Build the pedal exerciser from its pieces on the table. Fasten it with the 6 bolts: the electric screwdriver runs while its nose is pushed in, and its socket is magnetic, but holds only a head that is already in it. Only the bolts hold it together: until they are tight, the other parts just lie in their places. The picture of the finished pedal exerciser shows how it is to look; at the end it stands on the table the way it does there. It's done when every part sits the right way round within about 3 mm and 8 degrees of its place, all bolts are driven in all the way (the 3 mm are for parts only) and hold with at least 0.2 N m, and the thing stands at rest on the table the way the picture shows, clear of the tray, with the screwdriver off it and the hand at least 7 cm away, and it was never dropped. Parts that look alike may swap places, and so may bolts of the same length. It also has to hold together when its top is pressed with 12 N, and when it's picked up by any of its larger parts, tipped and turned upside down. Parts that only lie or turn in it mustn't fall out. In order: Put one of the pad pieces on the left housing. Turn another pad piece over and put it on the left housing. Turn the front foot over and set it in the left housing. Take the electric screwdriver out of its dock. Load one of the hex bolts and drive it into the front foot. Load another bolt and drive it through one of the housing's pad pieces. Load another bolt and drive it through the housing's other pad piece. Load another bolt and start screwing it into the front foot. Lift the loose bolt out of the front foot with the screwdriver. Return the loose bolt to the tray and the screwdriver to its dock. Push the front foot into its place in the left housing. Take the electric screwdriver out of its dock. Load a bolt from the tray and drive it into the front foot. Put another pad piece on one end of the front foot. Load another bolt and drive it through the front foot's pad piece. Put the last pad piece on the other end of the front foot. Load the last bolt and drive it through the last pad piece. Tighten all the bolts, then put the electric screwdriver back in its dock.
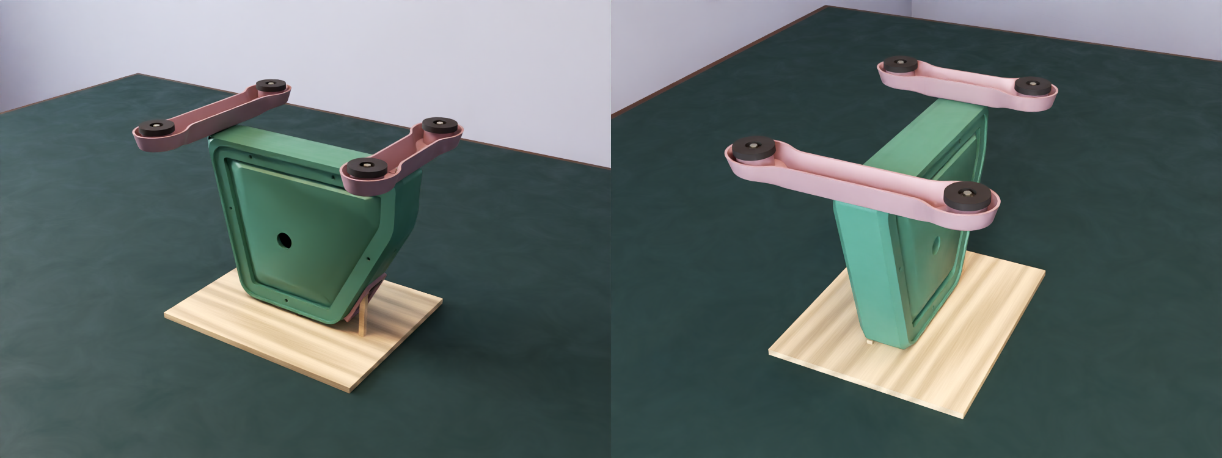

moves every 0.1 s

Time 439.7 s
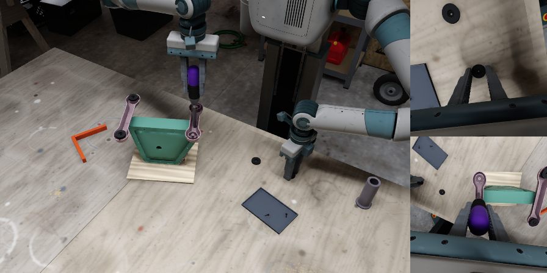C544 R494664468500600499402501519033e437613529 L574742456500600500570500571031e653655432

hold
hold
hold
hold
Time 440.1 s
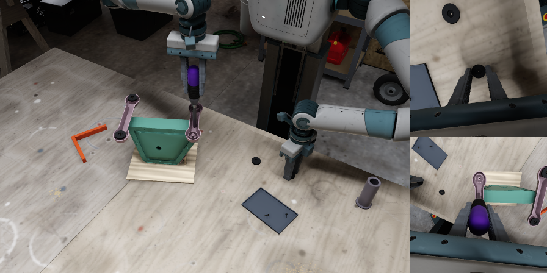C544 R494664468500600499402500519033e437613529 L574742456500600500570500571031e653655432

hold
hold
hold
hold
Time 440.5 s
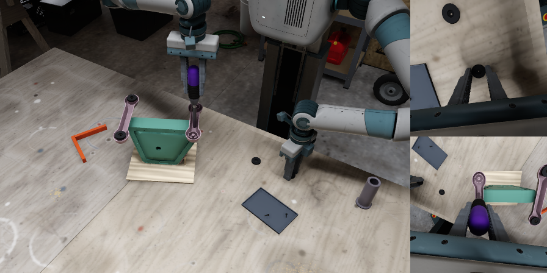C544 R494664468500600499402500519033e437613529 L574742456500600500570500571031e653655432

hold
hold
hold
hold
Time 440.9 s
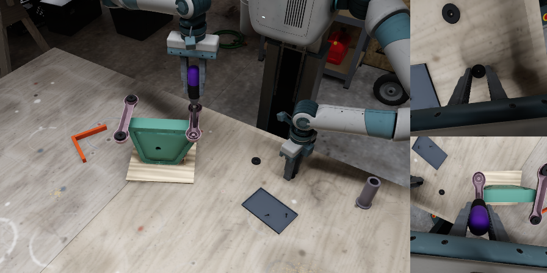C544 R494664468500600499402500519033e437613529 L574742456500600500570500571031e653655432

hold
hold
hold
hold
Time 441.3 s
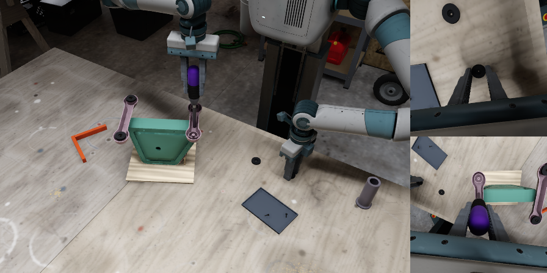C544 R494664468500600499402500519033e437613529 L574742456500600500570500571031e653655432

hold
hold
hold
hold
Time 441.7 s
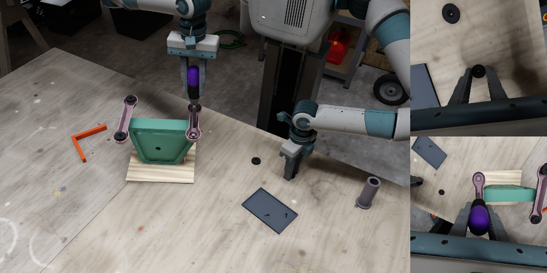C544 R494664468500600499402500519033e437613529 L574742456500600500570500571031e653655432

hold
hold
hold
hold
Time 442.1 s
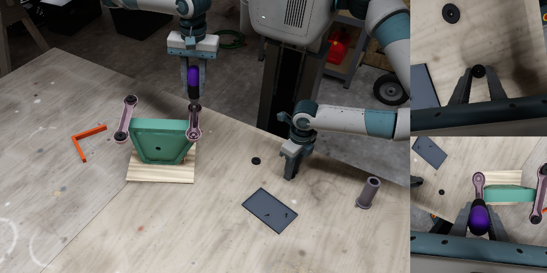C544 R494664468500600499402500519033e437613529 L574742456500600500570500571031e653655432

hold
hold
hold
hold
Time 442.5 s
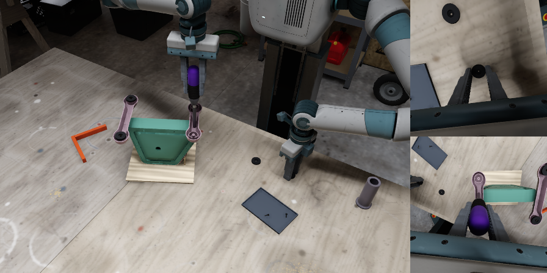C544 R494664468500600499402500519033e437613529 L574742456500600500570500571031e653655432

hold
hold
hold
hold
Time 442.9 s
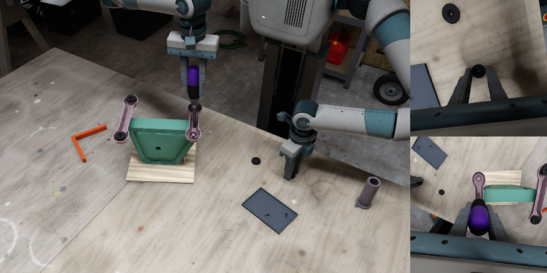C544 R494664468500600499402500519033e437613529 L574742456500600500570500571031e653655432

hold
hold
hold
hold
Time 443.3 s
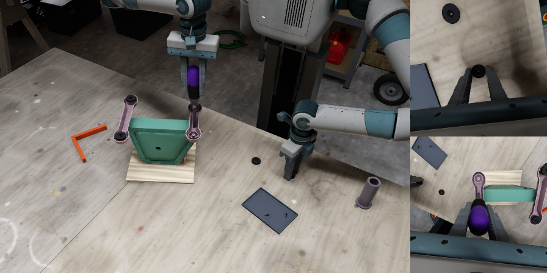C544 R494664468500600499402500519033e437613529 L574742456500600500570500571031e653655432

hold
hold
hold
hold
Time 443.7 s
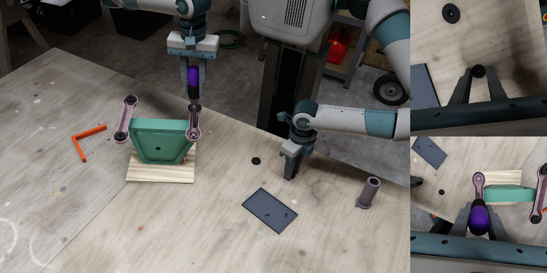C544 R494664468500600499402500519033e437613529 L574742456500600500570500571031e653655432

hold
hold
hold
hold
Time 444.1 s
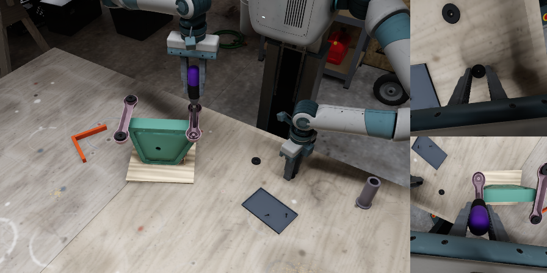C544 R494664468500600499402500519033e437613529 L574742456500600500570500571031e653655432

hold
hold
hold
hold
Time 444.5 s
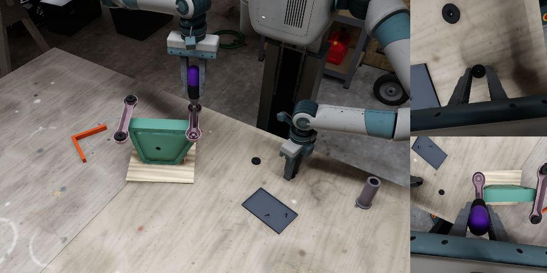C544 R494664468500600499402500519033e437613529 L574742456500600500570500571031e653655432

hold
hold
hold
hold
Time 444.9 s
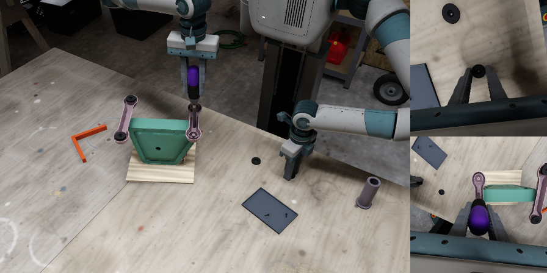C544 R494664468500600499402500519033e437613529 L574742456500600500570500571031e653655432

hold
hold
hold
hold
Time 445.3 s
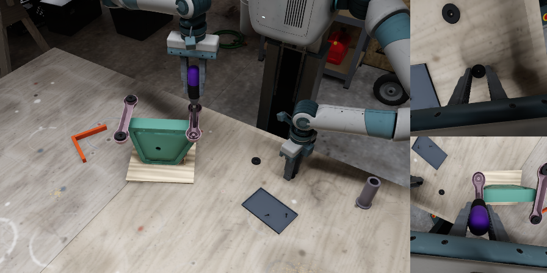C544 R494664468500600499402500519033e437613529 L574742456500600500570500571031e653655432

hold
hold
hold
hold
